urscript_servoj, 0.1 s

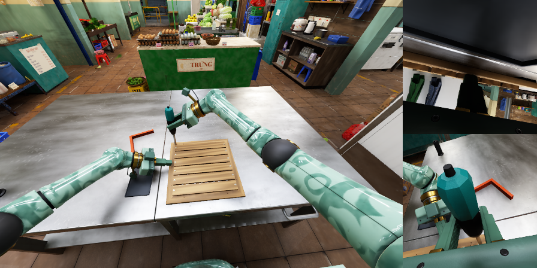R joints 69 4 -46 53 114 -77 -41, 621 78 182, 3 87 -50, 100 -4 0, 32. L joints 50 41 -63 81 131 -51 115, 524 107 30, 15 -86 -49, 99 17 0, 0. Torso joints 283. Base. Head -6 45. Camera 169 -8 561, 70 -7 -71, -10 -100 0
servoj([1.2123, 0.0657, -0.8013, 0.9218, 1.9866, -1.3525, -0.7128]) # right
rq_move(181) # right
servoj([0.8720, 0.7093, -1.0973, 1.4122, 2.2799, -0.8957, 1.9995]) # left
rq_move(255) # left
set_torso([0.283])
set_base([0.000, 0.000, 0.0000])
set_head([-0.0993, 0.7862])

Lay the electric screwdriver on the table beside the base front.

servoj([1.1995, 0.0690, -0.8023, 0.9333, 1.9809, -1.3450, -0.7159]) # right
rq_move(204) # right
servoj([0.8733, 0.7077, -1.1031, 1.4083, 2.2719, -0.8954, 2.0024]) # left
